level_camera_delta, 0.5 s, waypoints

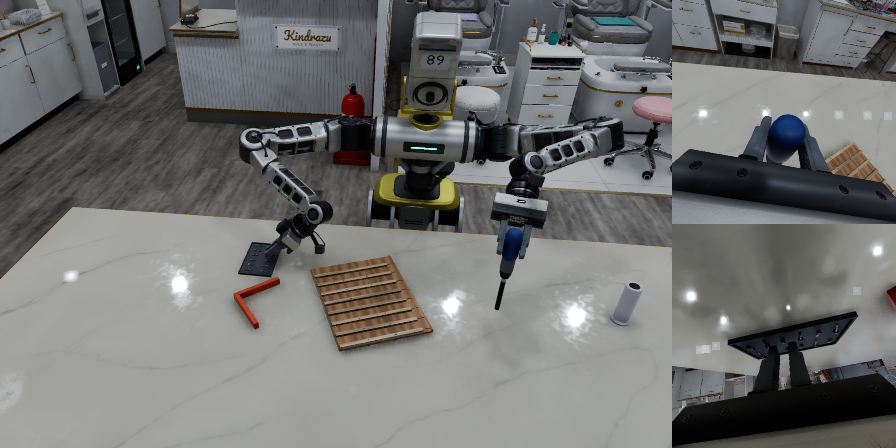R -189 914 1194, -70 71 10, -14 0 -99, 14. L 374 658 863, -29 53 -80, -94 0 35, 34. Base. Camera 940, 0 57 82, 100 0 0

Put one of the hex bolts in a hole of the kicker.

R501510500500500500500 L500499500500500500466 B500500500
